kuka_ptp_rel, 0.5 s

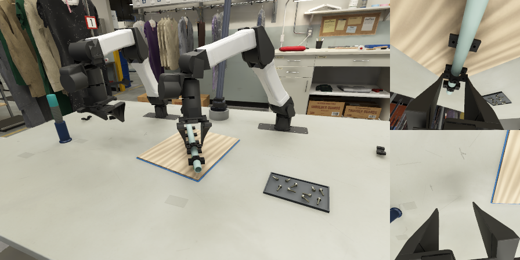R joints 1 29 70 85 90 0, 399 -296 114, -7 0 -100, -1 100 0, 75. L joints 39 36 69 66 109 66, 413 30 63, 31 16 -94, -46 89 0, 49. Camera 971 268 381, -84 -35 -41, -37 93 -4

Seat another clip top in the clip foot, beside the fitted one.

L: PTP_REL {A1 0.08, A2 0.05, A3 1.64, A4 -1.59, A5 0.00, A6 0.09}
L: GRIP(45.5)
